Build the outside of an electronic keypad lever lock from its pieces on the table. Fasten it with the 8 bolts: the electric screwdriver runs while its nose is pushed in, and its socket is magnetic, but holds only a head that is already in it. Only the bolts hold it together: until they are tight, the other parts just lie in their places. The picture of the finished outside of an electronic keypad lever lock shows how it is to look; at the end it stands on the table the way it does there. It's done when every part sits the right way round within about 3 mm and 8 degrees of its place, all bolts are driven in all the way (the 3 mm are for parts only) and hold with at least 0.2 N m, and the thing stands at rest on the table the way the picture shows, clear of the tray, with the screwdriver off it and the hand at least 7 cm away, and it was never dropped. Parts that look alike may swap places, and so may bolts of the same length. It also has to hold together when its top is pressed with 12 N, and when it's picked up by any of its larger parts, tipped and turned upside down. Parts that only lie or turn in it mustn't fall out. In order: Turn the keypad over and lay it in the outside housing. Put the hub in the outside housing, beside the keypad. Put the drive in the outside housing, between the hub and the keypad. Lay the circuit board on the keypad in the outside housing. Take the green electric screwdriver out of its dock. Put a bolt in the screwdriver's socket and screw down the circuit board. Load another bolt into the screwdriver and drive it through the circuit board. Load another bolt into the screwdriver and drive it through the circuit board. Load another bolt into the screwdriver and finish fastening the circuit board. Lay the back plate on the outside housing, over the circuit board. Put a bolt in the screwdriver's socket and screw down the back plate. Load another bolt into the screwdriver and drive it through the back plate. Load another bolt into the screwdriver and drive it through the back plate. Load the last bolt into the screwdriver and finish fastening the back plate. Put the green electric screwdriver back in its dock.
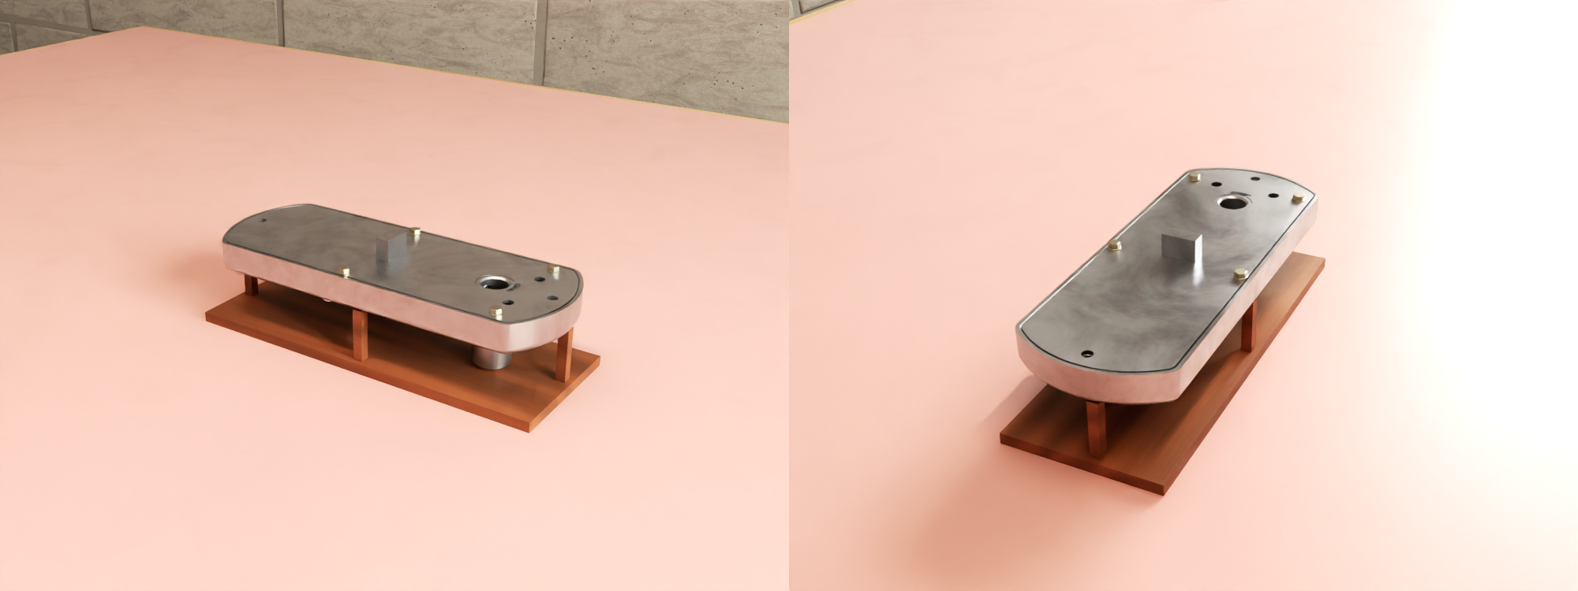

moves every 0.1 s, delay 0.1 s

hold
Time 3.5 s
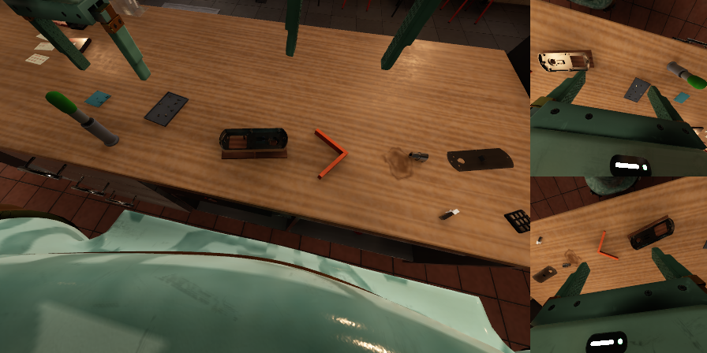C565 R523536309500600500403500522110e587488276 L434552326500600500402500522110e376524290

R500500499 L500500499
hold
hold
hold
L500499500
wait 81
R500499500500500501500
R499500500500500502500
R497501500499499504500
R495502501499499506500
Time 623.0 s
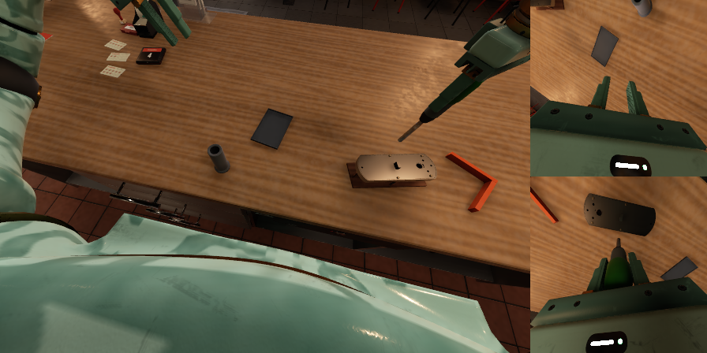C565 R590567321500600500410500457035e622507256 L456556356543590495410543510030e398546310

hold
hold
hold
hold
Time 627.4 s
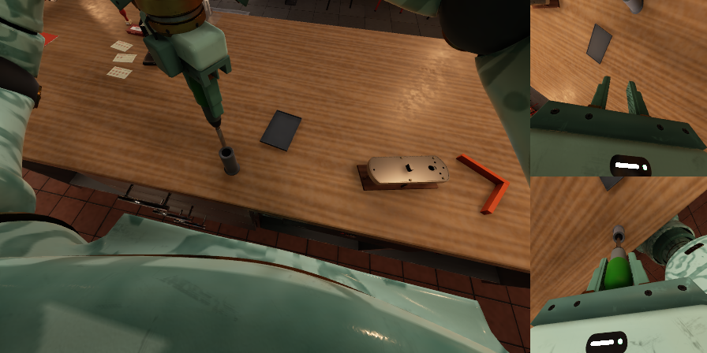C565 R475561313500600500573500431035e544512293 L456556356543590495410543510030e397546310

hold
hold
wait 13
R500499499
R500502498
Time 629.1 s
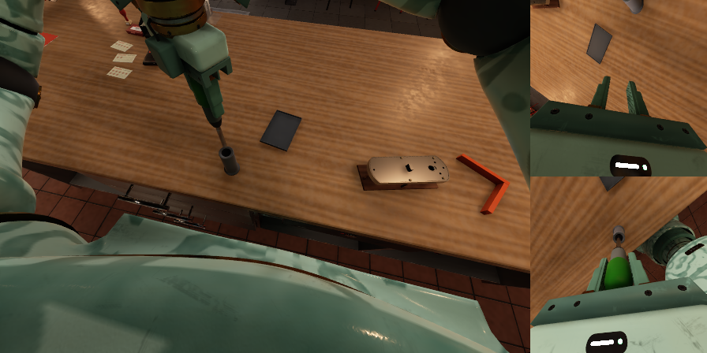C565 R475562314500600499573500431035e544512293 L456556356543590495410543510030e397546310

R500506498
R500513498
R500520498
R500524499
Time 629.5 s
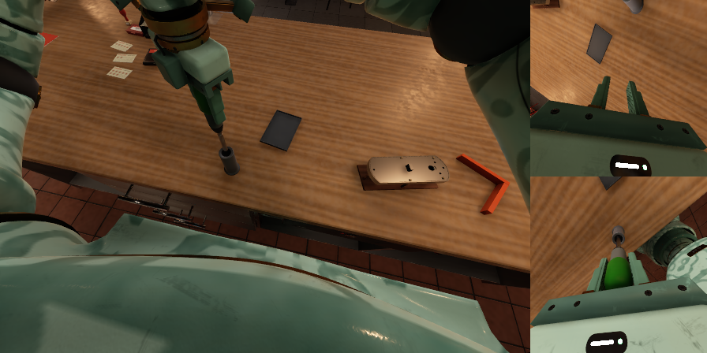C565 R475565313500600499573500431035e545514293 L456556356543590495410543510030e397546310

R500527499
R500528498
R500527499
R500523499
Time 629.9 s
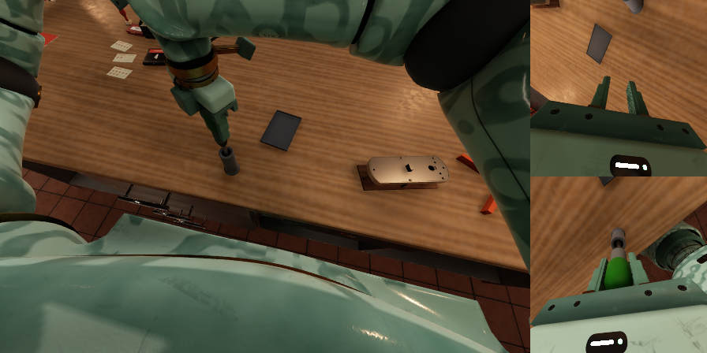C565 R475579313500600499573500431035e545522295 L456556356543590495410543510030e397546310

R500517499
R500509499
R500503499
hold
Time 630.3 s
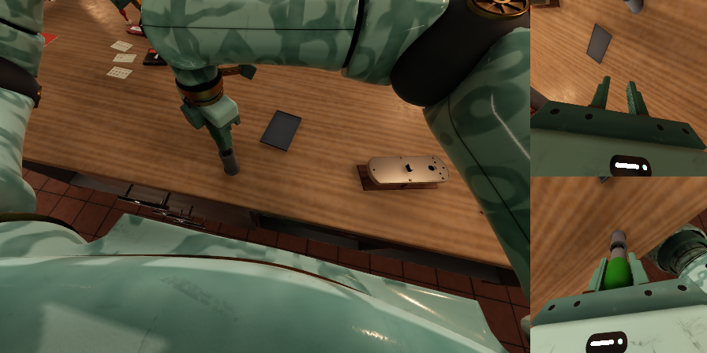C565 R475586313500600499573500431035e545527296 L456556356543590495410543510030e397546310

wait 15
R500499499
R500500499
R500501499
R500502499
R500502499
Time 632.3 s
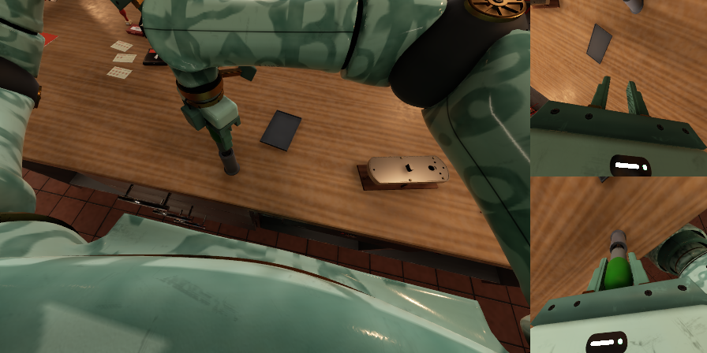C565 R475587313500600499573500431035e545528296 L456556356543590495410543510030e397546310

R500502499e500499500
R500503499
R500503499
R500502499
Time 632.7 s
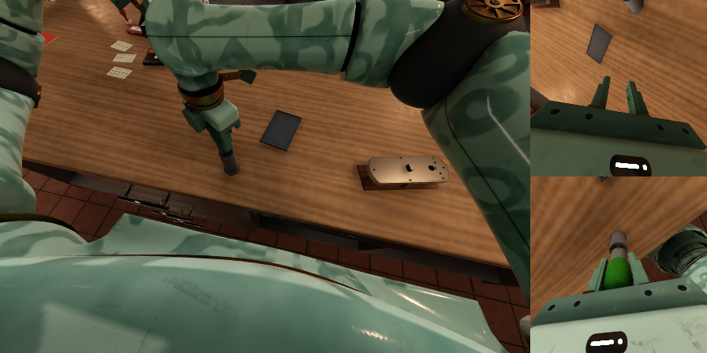C565 R475588313500600499573500431035e545528296 L456555356543590495410543510030e397546310

R500502499
hold
R500500499
R500500499
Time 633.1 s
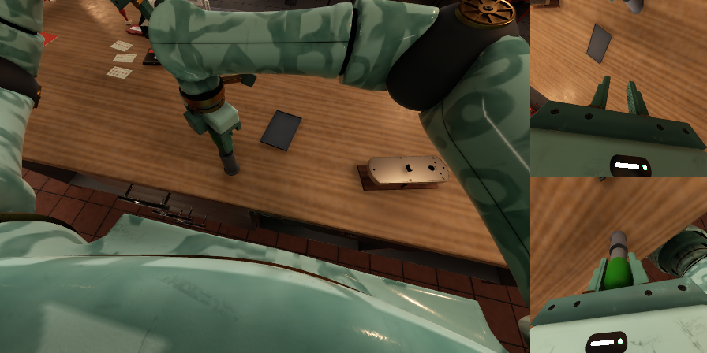C565 R475590313500600500573500431035e545529296 L456555356543590495410543510030e397546310

hold
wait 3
R500500499500500500525
hold
hold
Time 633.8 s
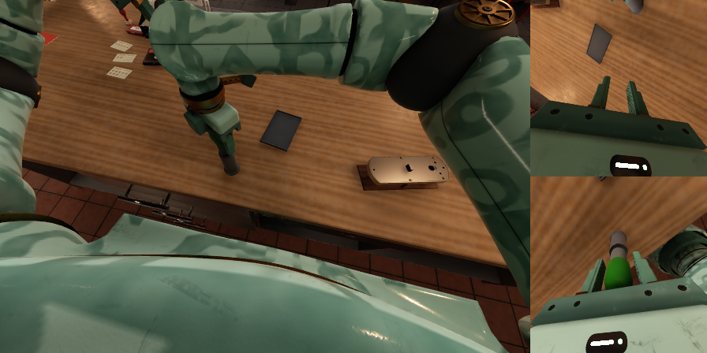C565 R475590313500600500573500431060e545529296 L456555356543590495410543510030e397546310

hold
R500497500
R500492500
R500485499
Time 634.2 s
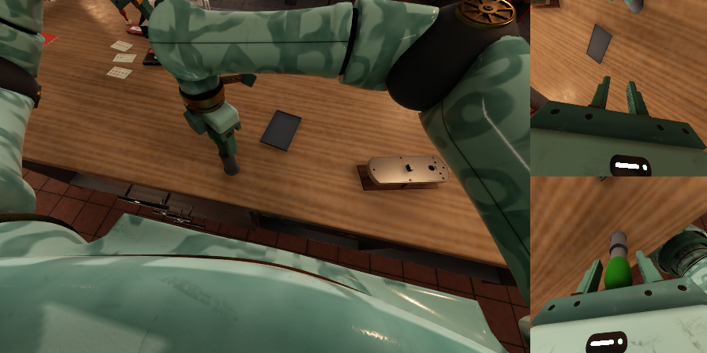C565 R475589313500600500573500431060e545529296 L456555356543590495410543510030e397546310

R501476499
R501470500
R500468499
R499469499
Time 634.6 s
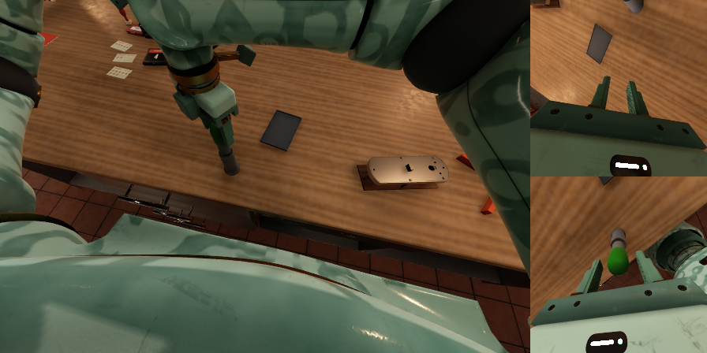C565 R475578313500600500573500431060e545523295 L456555356543590495410543510030e397546310

R500468500
R500468500
R500470499
R500475499
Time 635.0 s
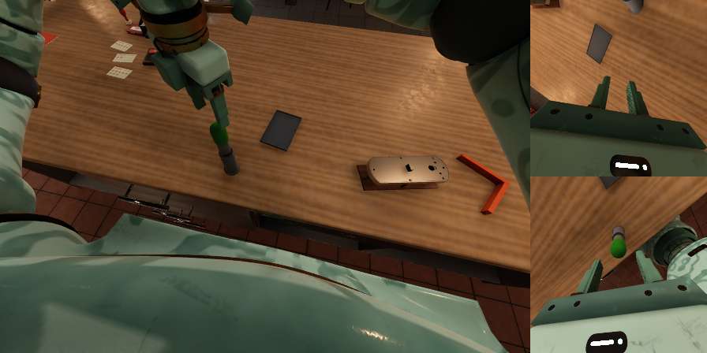C565 R475564313500600500573500431060e545514293 L456555356543590495410543510030e397546310

R500482499
R500490499
hold
hold
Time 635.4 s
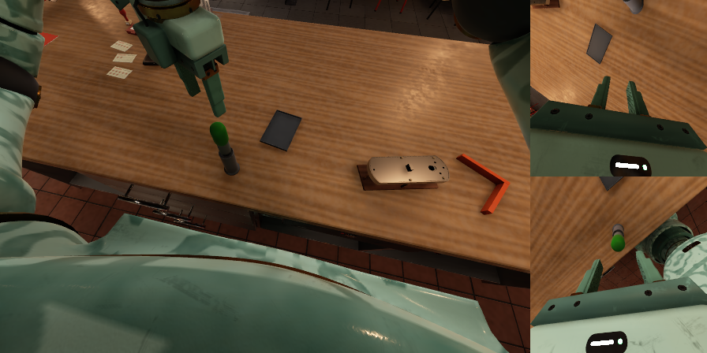C565 R475557312500600500573500431060e544509292 L456555356543590495410543510030e397546310

hold
hold
hold
hold
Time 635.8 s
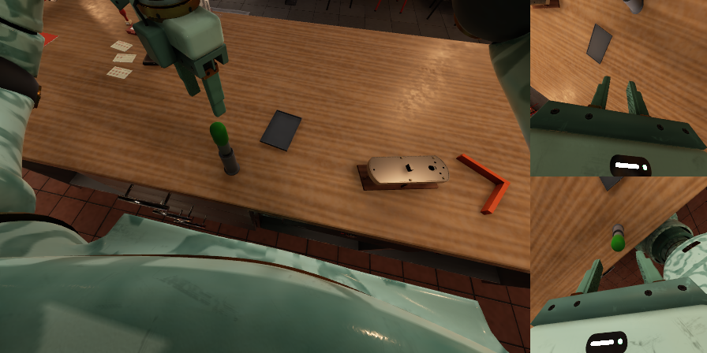C565 R475557313500600500573500431060e544509292 L456555356543590495410543510030e397546310

hold
hold
hold
hold
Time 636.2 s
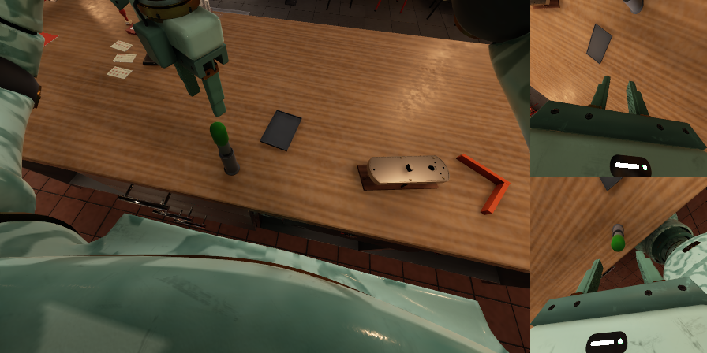C565 R475557313500600500573500431060e544509292 L456555356543590495410543510030e397546310

done
